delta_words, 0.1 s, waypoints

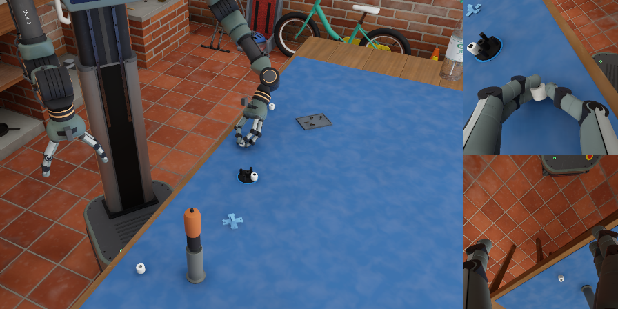R -399 740 911, 0 100 0, 88 0 47, 126, tips 0 -75 146, 12 74 147, -12 74 147. L 46 900 1237, -40 66 -63, -68 25 69, 9, tips 0 14 145, 12 -8 144, -12 -17 147. Base. Camera 924, 1 61 79, 100 -1 0

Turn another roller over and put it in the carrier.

R right 0 L right 2 down 5 near 1 tipnear 11 tipleft 6 close 9t500499500i500501500m500502499 B500500500
